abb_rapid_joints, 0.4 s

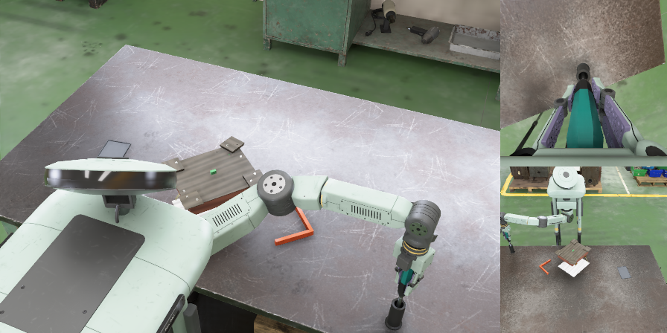R joints 34 109 92 61 73 97 -71, 488 -580 197, 0 -1 -100, -42 -91 1, 27. Torso joints 615. Base. Camera -470 -560 1448, 67 29 -69, 39 -92 -1
MoveAbsJ [33.8,108.7,91.9,61.3,72.8,96.6,-71.1], vmax, fine, tool0;
g_MoveTo 26.7;
Set_torso [614.7];
Set_base [0.0,0.0,0.0];

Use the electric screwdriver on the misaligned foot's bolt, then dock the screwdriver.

MoveAbsJ [32.7,106.2,93.3,64.4,74.2,93.3,-72.3], vmax, fine, tool0;
g_MoveTo 0.0;
